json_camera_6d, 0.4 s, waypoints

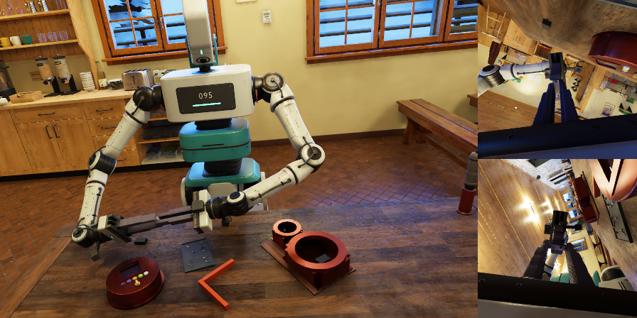R -271 201 1036, 96 -23 -14, 25 57 79, 35. L -253 198 1033, -96 22 15, 9 80 -59, 10. Base. Camera 718, -10 -91 -40
{"right": {"position": [-0.271, 0.201, 1.036], "rotation": [0.106, 0.792, -0.602, 0.248, 0.565, 0.787], "gripper": 0.035}, "left": {"position": [-0.253, 0.198, 1.033], "rotation": [0.248, 0.560, 0.790, 0.091, 0.799, -0.595], "gripper": 0.010}, "base": [0.000, 0.000, 0.000]}

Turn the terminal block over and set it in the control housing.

{"right": {"position": [-0.271, 0.202, 1.036], "rotation": [0.105, 0.792, -0.602, 0.248, 0.565, 0.787], "gripper": 0.052}, "left": {"position": [-0.253, 0.197, 1.033], "rotation": [0.248, 0.561, 0.790, 0.091, 0.799, -0.595], "gripper": 0.000}, "base": [0.000, 0.000, 0.000]}
